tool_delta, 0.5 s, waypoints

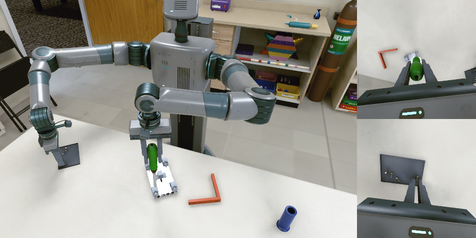R -535 860 752, 1 100 0, 36 0 -93, 10. L -86 650 582, 0 100 0, -100 0 -9, 36. Base. Camera 889, 0 63 78, 100 -1 0

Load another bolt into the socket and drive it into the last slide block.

R503501512500500500501 L500500499500500500490 B500500500
